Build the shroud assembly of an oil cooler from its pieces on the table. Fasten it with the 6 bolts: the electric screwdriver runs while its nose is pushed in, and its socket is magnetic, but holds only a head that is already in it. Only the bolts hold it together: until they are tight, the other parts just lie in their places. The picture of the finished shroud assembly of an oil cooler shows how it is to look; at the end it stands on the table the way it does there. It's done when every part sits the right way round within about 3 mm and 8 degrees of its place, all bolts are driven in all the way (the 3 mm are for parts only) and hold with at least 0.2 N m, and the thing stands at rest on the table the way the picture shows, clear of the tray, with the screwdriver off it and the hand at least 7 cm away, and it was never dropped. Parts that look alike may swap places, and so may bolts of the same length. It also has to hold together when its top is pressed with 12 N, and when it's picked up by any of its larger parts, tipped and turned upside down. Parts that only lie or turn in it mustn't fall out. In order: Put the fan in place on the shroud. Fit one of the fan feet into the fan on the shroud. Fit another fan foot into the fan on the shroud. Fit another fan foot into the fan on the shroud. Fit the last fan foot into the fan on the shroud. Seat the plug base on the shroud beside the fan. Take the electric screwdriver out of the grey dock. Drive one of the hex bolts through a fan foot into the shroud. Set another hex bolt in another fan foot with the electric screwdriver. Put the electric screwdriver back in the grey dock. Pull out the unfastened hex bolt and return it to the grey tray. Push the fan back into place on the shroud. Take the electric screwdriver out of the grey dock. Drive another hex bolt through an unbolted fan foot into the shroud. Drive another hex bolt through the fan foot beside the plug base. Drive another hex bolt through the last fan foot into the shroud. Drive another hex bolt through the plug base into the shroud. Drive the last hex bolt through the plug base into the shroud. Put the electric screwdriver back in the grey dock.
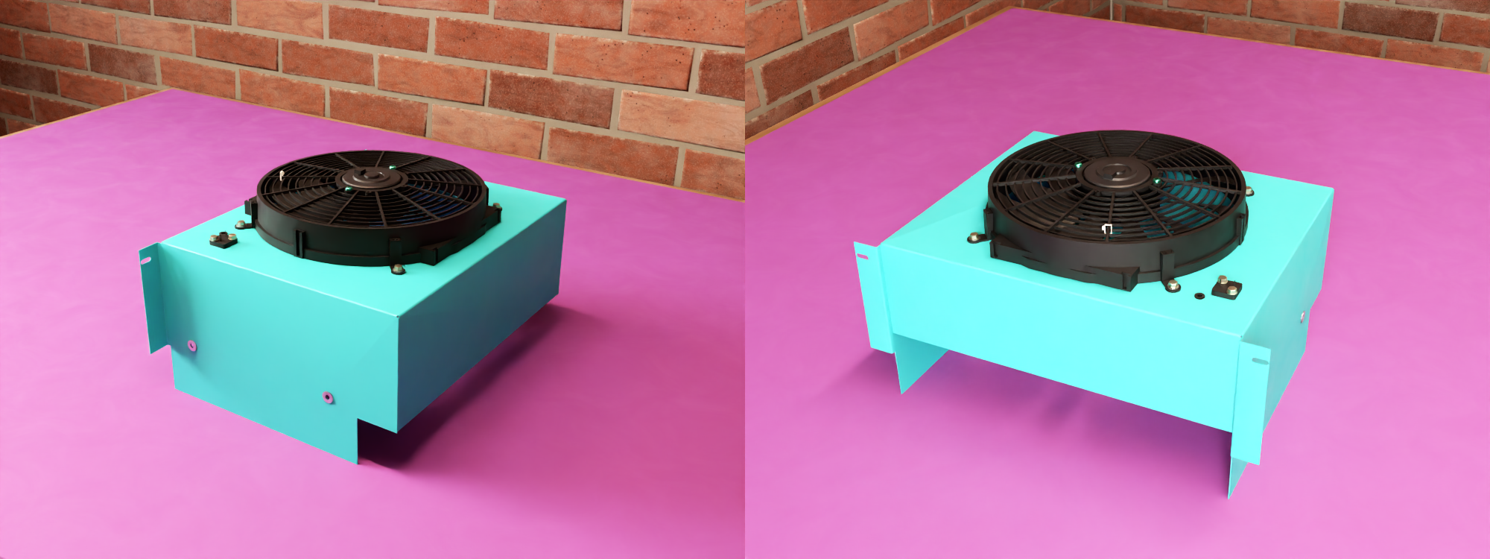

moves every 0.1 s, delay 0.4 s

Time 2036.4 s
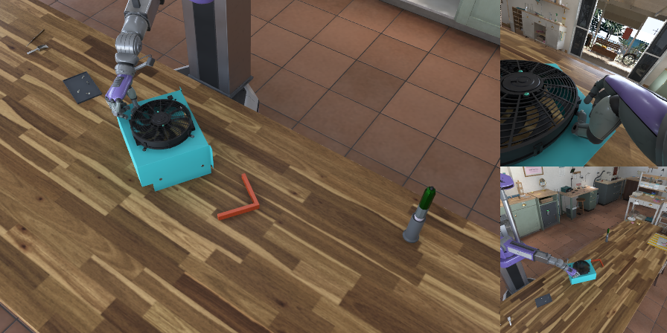C550 R401800550523590464448480417006t518530603i518566605m507536587r492531578l482532571e405757617

hold
hold
hold
hold
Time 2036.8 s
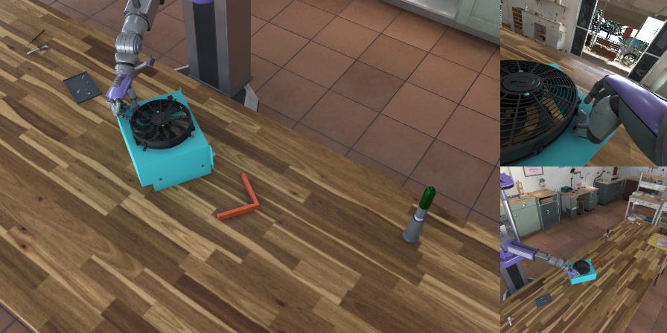C550 R401800550523590464448480417007t517529603i518566605m507536587r492531578l482532571e405757617

hold
hold
hold
hold
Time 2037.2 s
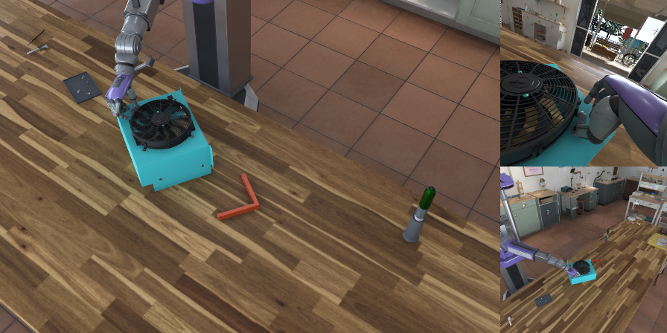C550 R401800550523590464448480417007t517529603i518566605m507536587r492531578l482532571e405757617

hold
Rt500499500
hold
R499499500
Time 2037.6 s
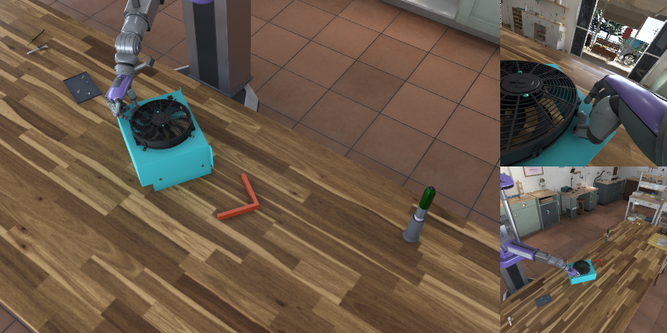C550 R401800550523590464448480417007t517529603i518566605m507536587r492531578l482532571e405757617

hold
hold
hold
hold
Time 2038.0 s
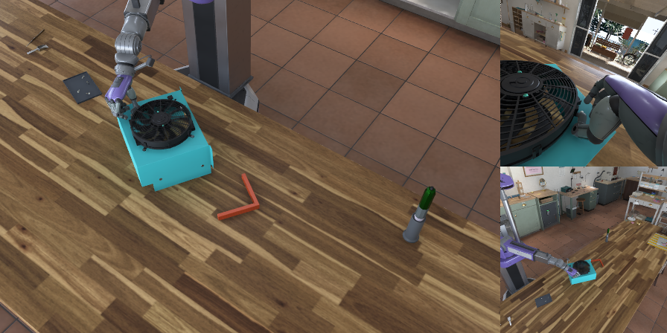C550 R401800550523590464448480417008t517529603i518566605m507536587r492531578l482532571e405757617

hold
hold
Rt501500500
hold
